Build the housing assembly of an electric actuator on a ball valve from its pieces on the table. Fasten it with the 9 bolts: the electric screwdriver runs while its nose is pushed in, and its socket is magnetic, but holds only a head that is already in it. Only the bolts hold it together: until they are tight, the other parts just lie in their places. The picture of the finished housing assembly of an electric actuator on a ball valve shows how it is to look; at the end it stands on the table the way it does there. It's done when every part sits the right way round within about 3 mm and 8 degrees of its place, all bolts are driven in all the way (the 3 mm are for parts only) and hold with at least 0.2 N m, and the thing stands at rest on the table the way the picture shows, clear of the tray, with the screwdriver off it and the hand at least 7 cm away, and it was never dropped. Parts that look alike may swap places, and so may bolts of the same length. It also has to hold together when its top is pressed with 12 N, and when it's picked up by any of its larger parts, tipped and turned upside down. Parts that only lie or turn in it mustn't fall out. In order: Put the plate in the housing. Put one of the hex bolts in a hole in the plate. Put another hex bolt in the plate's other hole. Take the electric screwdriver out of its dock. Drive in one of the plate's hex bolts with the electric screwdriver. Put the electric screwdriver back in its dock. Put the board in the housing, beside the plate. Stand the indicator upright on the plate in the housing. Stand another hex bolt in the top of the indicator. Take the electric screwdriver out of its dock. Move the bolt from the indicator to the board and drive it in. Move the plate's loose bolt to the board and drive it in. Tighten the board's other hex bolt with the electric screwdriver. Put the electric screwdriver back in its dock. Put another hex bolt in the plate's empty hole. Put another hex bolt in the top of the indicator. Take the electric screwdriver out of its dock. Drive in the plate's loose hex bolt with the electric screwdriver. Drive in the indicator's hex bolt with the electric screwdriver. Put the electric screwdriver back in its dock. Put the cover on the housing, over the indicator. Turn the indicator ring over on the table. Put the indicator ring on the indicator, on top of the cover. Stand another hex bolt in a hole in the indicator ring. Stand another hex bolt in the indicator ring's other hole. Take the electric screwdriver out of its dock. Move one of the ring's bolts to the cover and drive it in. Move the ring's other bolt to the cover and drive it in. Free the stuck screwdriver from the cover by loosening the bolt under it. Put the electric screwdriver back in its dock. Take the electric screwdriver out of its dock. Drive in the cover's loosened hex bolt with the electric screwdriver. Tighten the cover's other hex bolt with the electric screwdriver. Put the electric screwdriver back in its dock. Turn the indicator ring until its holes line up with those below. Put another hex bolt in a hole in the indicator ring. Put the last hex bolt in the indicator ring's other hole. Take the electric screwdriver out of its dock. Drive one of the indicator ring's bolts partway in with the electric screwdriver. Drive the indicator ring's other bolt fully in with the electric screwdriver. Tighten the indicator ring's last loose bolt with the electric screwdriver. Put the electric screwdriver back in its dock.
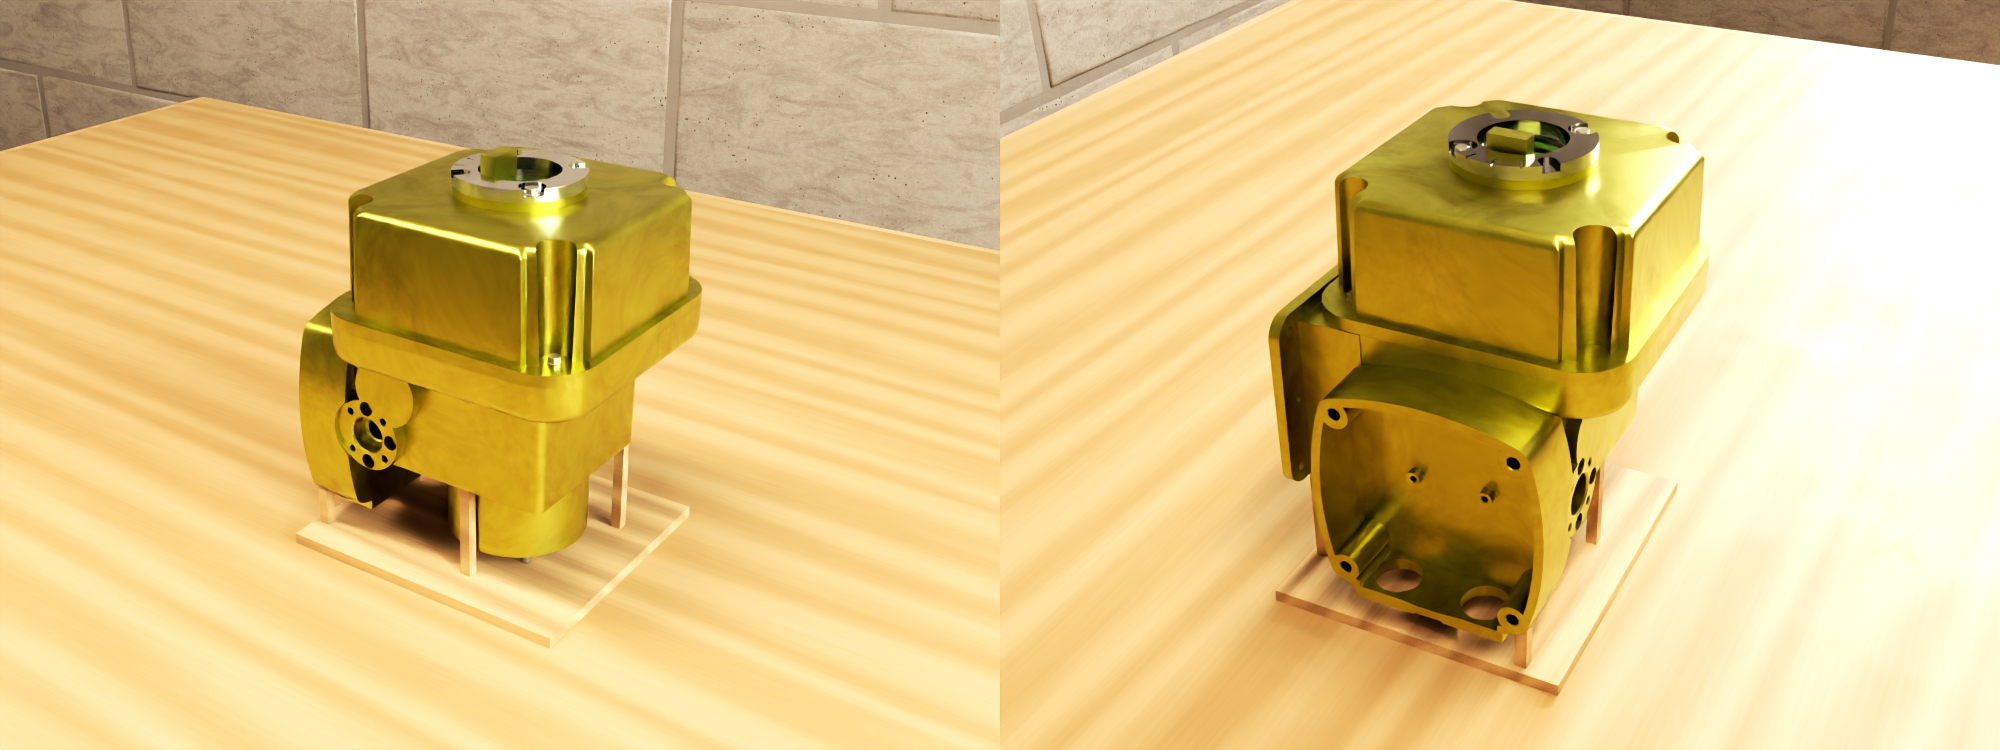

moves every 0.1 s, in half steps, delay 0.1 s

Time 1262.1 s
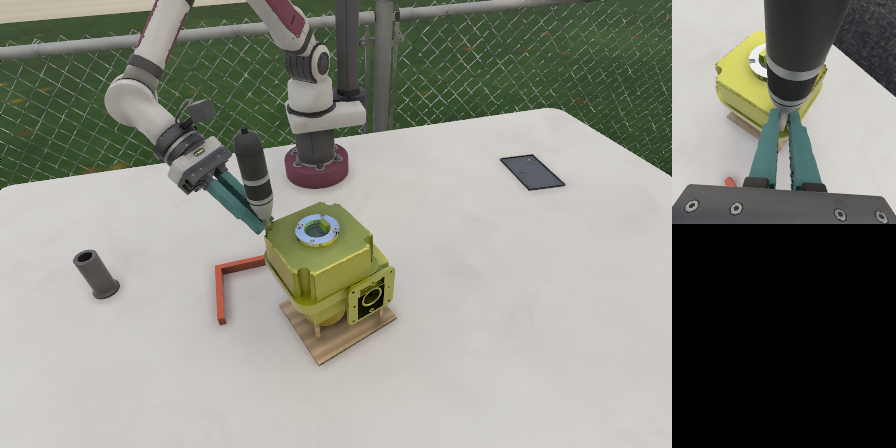C541 R471592356569564466456500410009

R500502500498480501500
R500502500498480501500
R502502499498480501500
R502502499498480501500
R502502499498480501500
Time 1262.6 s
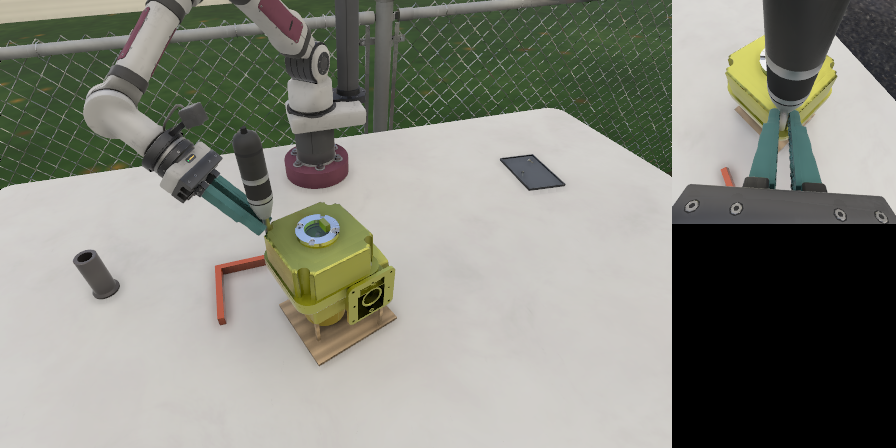C541 R471592356574564479473500404009

R502502499500480500500
R502502499500480500500
R502502499500480500500
R500500500500480500500
R500500500497482499500
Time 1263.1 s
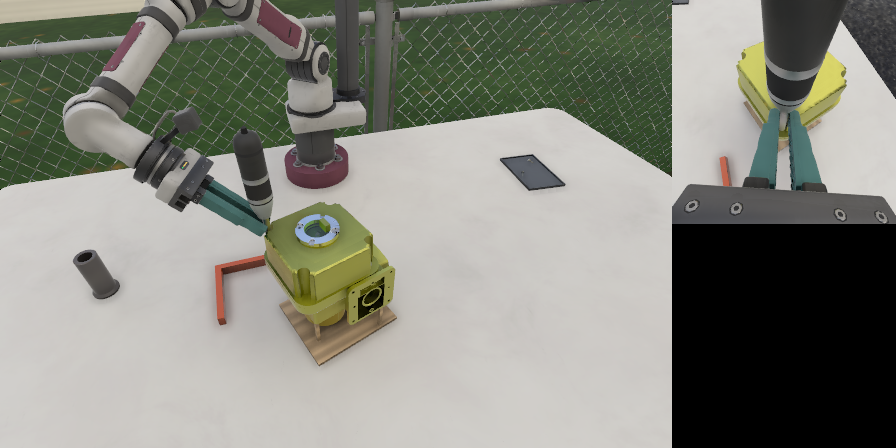C541 R471592355576564493491500400009

R503500501497480499500
R503500501500480500500
R503502501502480499500
R503502501500486500500
hold
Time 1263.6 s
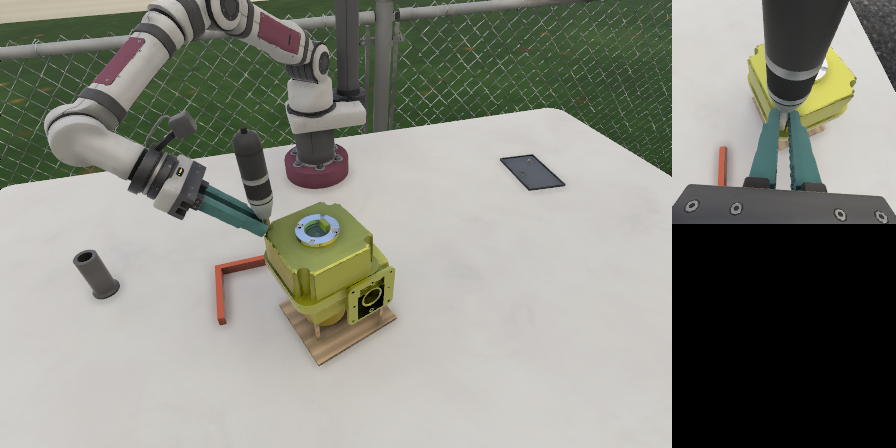C541 R471592355576564505508499400009

R503502501500498500500
hold
hold
hold
hold
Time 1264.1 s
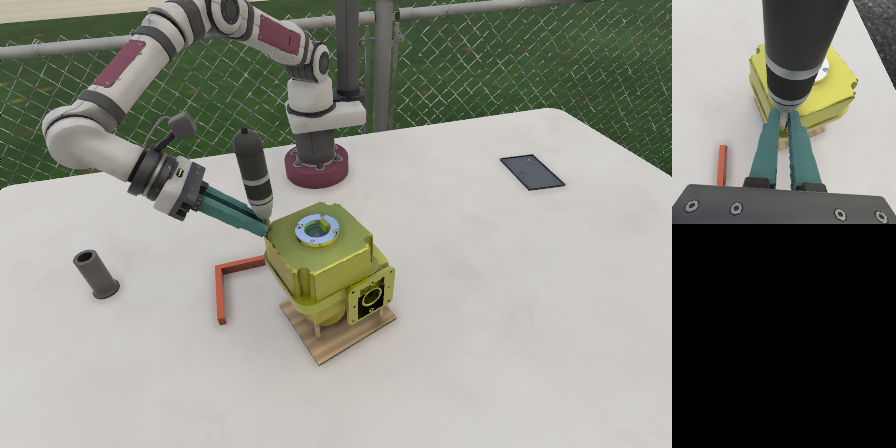C541 R471592355576564506508499400009

hold
R503502501500500500514
R503502501502500499507
hold
R502502499500498500500
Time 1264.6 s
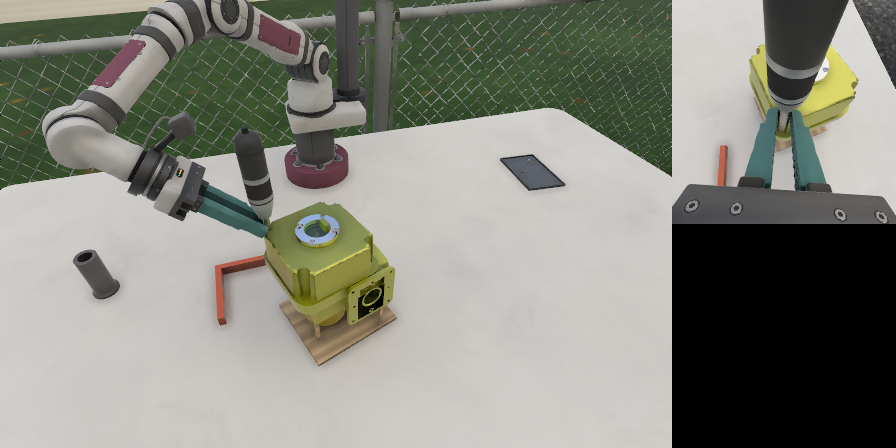C541 R471592356576564506508500400016

hold
hold
hold
hold
hold
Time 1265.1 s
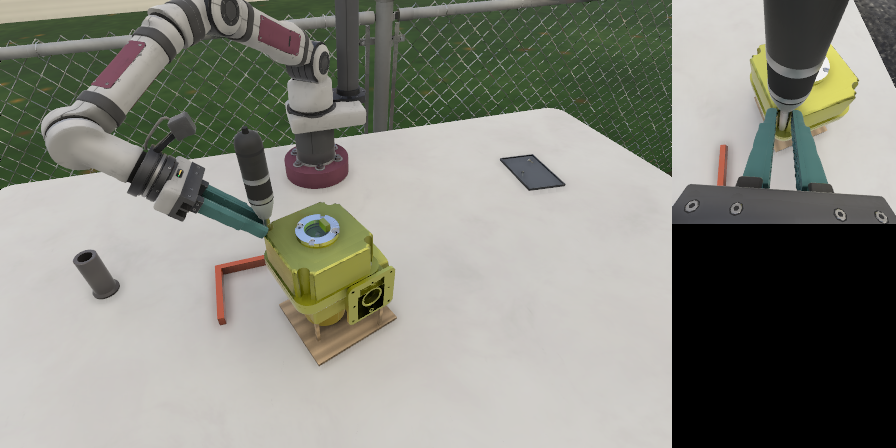C541 R471592355576564506509499400016

hold
hold
hold
hold
hold
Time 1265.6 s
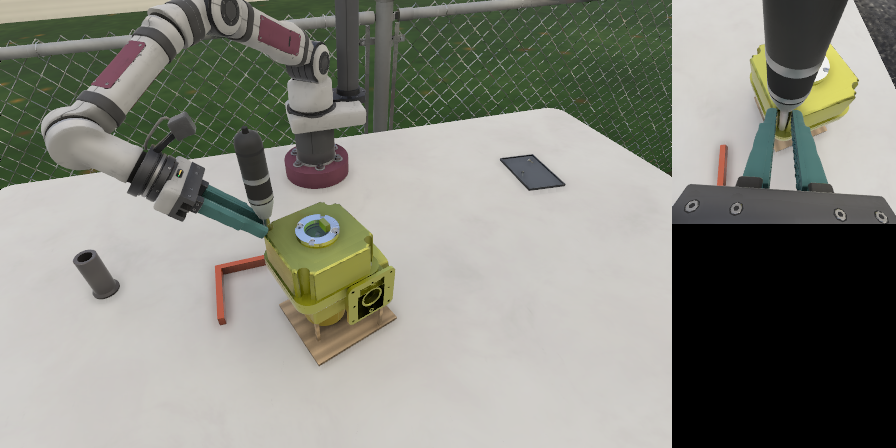C541 R471592355576564506509499400016

hold
hold
hold
hold
hold
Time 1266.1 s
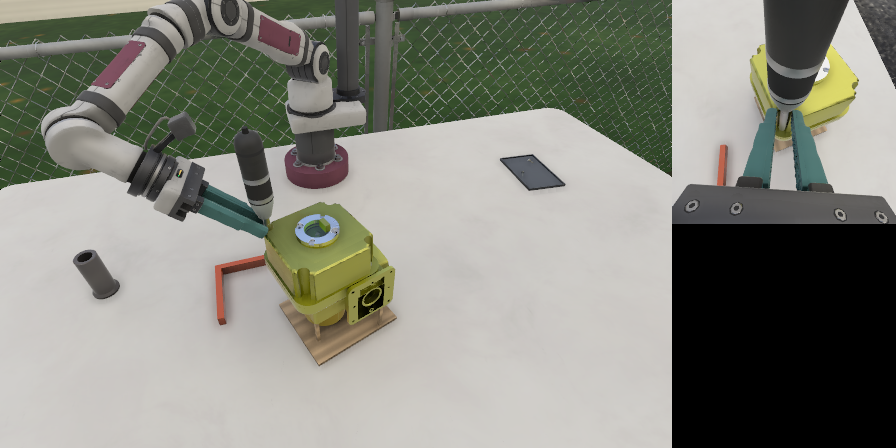C541 R471592355576564506509499400016

hold
hold
hold
hold
hold
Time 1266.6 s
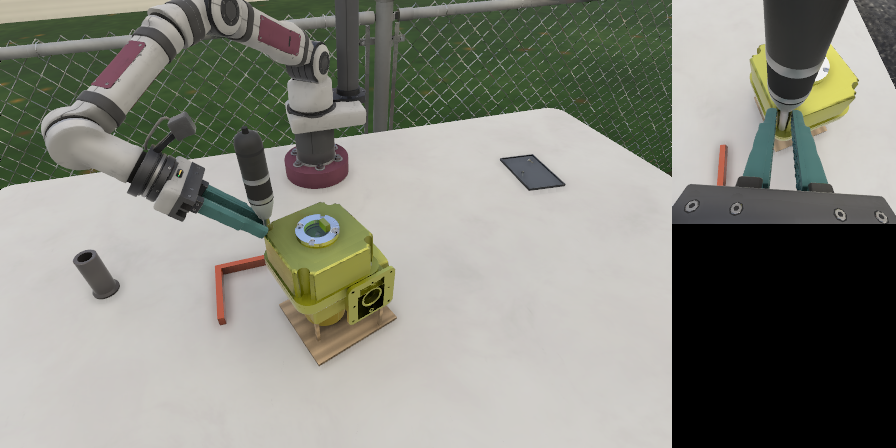C541 R471592355576564506509499400016

hold
hold
hold
hold
hold
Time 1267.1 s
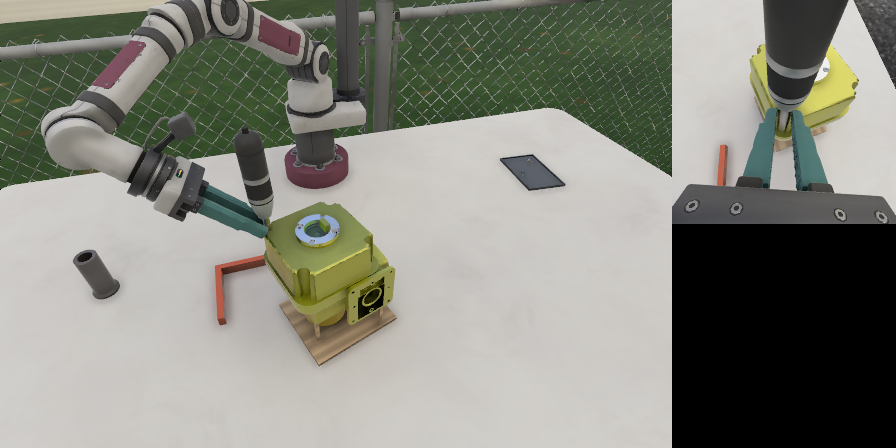C541 R471592355576564506509499400016

hold
hold
hold
hold
hold
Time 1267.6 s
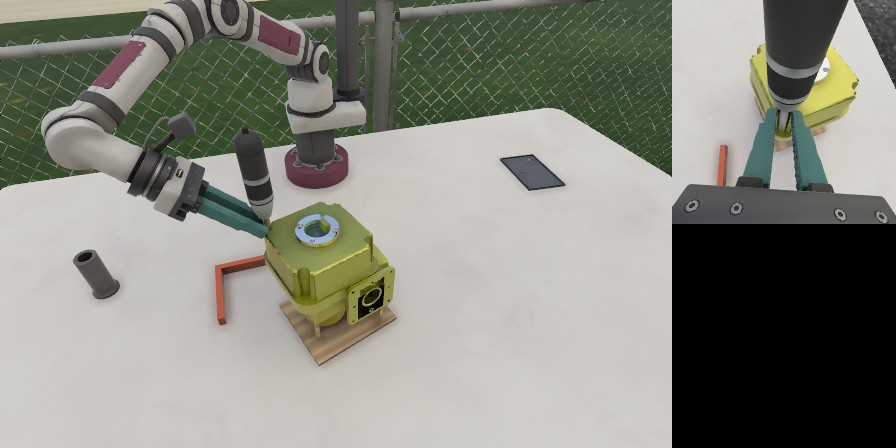C541 R471592355576564506509499400016

R503500501
hold
hold
hold
hold
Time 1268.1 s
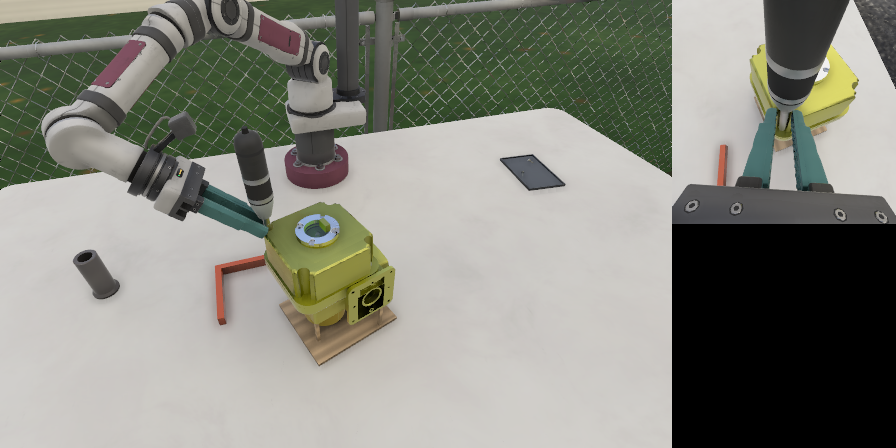C541 R471592355576564506509499400016

hold
hold
hold
hold
hold
